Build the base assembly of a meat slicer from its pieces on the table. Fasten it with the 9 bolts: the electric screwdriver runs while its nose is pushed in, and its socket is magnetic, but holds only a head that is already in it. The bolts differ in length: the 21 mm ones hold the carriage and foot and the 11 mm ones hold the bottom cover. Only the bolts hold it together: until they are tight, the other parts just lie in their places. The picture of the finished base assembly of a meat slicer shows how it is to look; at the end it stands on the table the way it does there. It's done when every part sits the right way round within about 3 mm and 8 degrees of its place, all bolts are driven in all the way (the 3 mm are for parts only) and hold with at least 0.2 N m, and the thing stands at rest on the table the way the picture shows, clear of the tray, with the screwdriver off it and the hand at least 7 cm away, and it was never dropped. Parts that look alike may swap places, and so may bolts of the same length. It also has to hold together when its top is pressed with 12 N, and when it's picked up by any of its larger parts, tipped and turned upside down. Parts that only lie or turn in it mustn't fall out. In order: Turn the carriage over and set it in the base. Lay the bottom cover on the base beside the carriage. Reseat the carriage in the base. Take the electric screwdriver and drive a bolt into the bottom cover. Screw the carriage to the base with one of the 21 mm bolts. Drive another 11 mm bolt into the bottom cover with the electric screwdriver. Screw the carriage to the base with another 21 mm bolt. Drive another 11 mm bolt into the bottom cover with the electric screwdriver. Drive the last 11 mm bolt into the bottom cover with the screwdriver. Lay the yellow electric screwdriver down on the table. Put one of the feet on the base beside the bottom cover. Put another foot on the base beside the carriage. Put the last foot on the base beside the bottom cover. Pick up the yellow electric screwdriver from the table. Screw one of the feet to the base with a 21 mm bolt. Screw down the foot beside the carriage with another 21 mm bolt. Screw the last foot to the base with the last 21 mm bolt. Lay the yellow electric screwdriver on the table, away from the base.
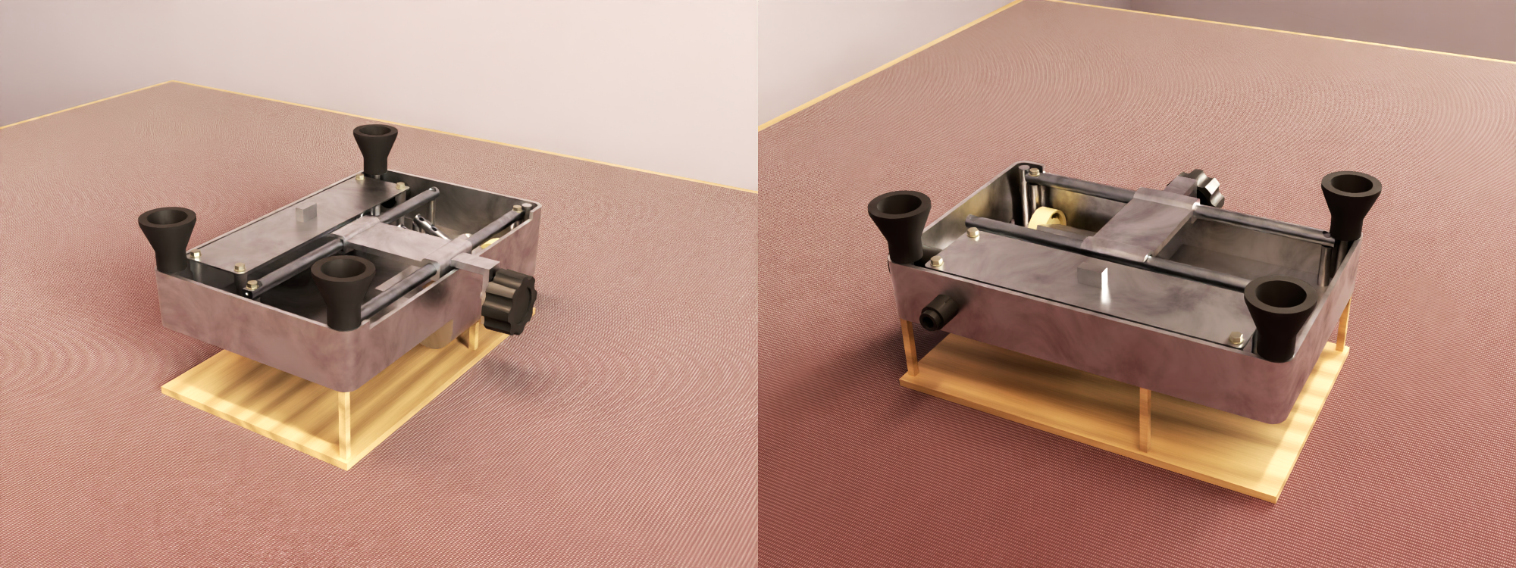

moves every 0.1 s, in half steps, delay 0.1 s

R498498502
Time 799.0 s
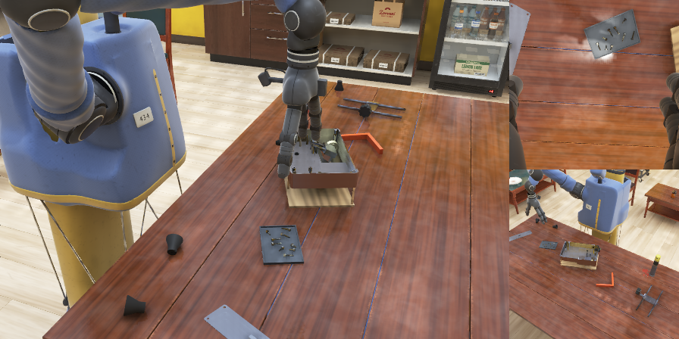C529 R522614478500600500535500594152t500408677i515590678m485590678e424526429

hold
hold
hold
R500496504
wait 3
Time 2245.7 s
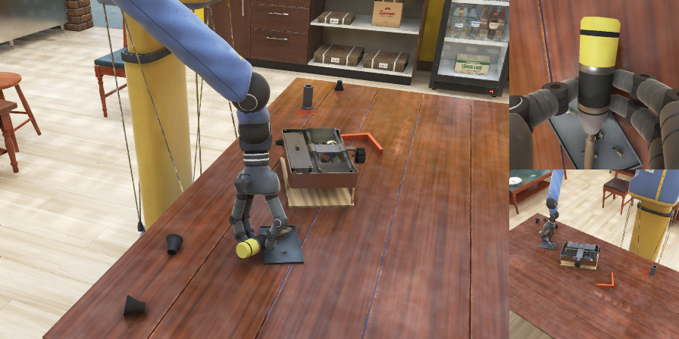C529 R503677483504592462418525552031t500474677i515527678m485527678e419520510

R504492502512508520500
R502494502512506520500
R504494502512506518500e558514502
R504492502512508518500
R504492502512508518500
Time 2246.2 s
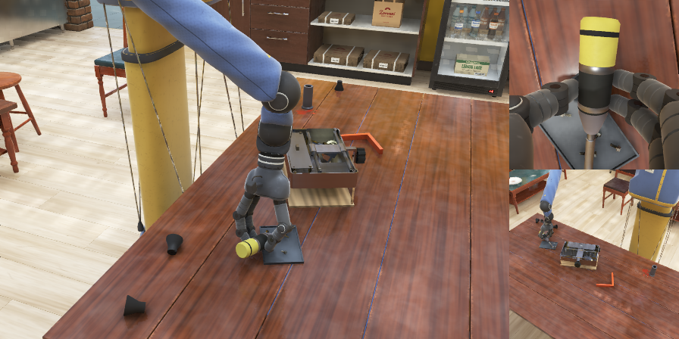C529 R503677483487596473419505558031t500474677i515527678m485527678e431524510

R504494502512506518500
R502496502512506518500
R504496502512506518500
R504494502512506518500
R502494502512508518500
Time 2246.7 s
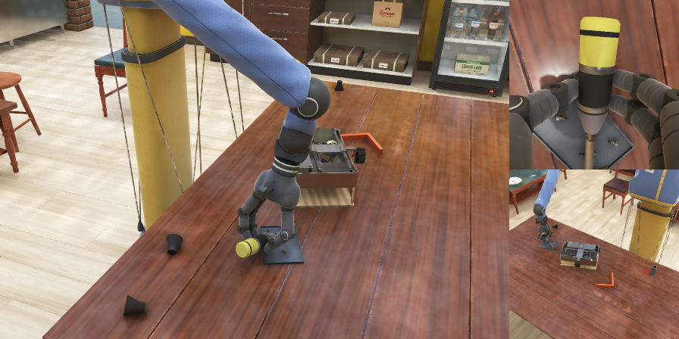C529 R504677483471595486423486562031t500474677i515527678m485527678e445528512

R502494502512508518500
R502496502512506518500
R502496504510504514500e572518517
R500494504504502508500
hold
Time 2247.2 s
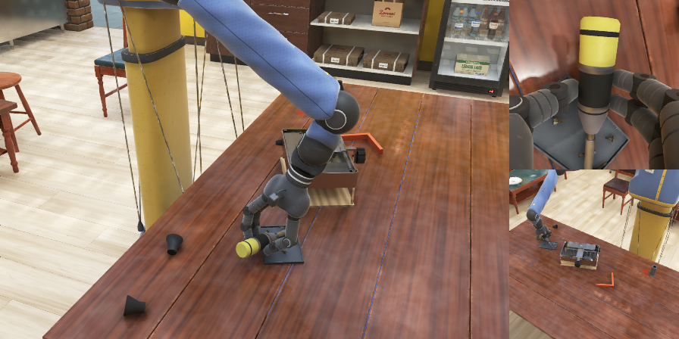C529 R504677483457590499430468564031t500473677i515527678m485527678e461533515

hold
hold
hold
hold
R500496504500500500500
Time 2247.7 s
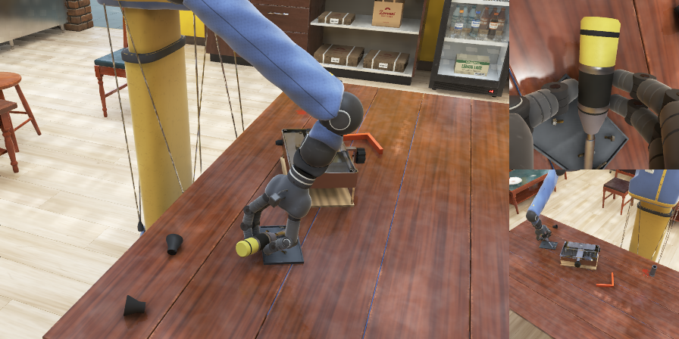C529 R504677483456590499431467564031t500473677i515527678m485527678e462532515

hold
hold
hold
hold
hold
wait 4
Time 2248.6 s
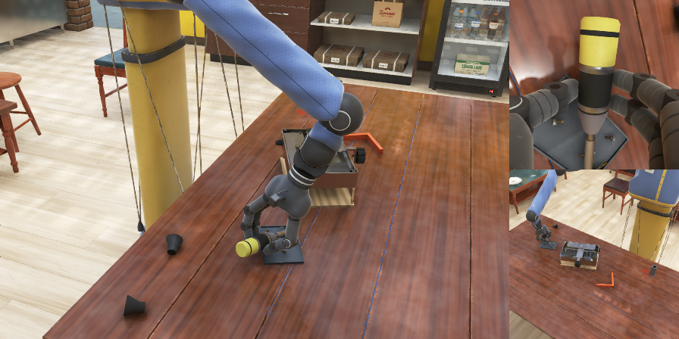C529 R504677483456590499431467564031t500473677i515527678m485527678e462533515

hold
hold
hold
hold
hold
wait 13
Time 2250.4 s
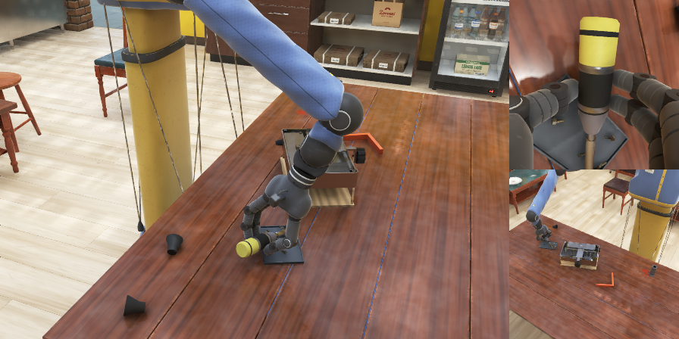C529 R504677483456590499431467564031t500474677i515527678m485527678e462533515

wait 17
R500494502
R504494498496492494500
R508494494492484488500
R504492498490486486500
R500492504490492486500
R496492504490494484500
